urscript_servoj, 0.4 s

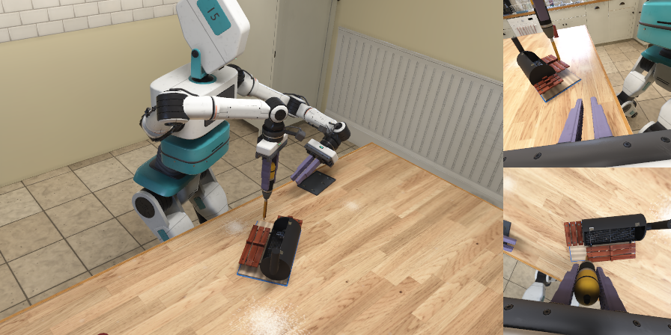R joints 136 35 -125 100 -54 81 50, 445 -185 231, 0 0 -100, 0 -100 0, 36. L joints 56 37 -55 80 -62 85 -79, 447 67 96, -32 -78 -53, -92 38 -1, 16. Torso joints 279. Base. Camera 935 -1310 1094, -37 75 -55, 88 48 6
servoj([2.3723, 0.6056, -2.1753, 1.7378, -0.9502, 1.4113, 0.8770]) # right
rq_move(184) # right
servoj([0.9739, 0.6508, -0.9584, 1.3931, -1.0742, 1.4838, -1.3860]) # left
rq_move(222) # left
set_torso([0.279])
set_base([0.000, 0.000, 0.0000])

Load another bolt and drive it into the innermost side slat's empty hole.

servoj([2.3339, 0.6219, -2.1981, 1.7350, -0.9960, 1.3764, 0.8585]) # right
rq_move(203) # right
servoj([1.1276, 0.5731, -1.0495, 1.2790, -1.2009, 1.6717, -1.4864]) # left
set_base([0.000, 0.000, 0.0003])
